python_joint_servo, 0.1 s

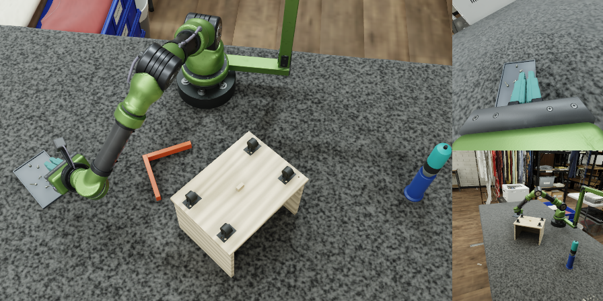R joints 5 55 -24 91 -65 70 -66, 340 -341 46, -44 -73 -52, -84 54 -4, 6. Camera 894 192 1108, -52 -8 -85, -13 99 -1
arm.servo_j([0.093, 0.954, -0.424, 1.580, -1.139, 1.220, -1.144])
arm.gripper.move(0.006)

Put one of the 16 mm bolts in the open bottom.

arm.servo_j([0.064, 0.809, -0.368, 1.642, -1.062, 1.237, -1.160])
arm.gripper.move(0.000)
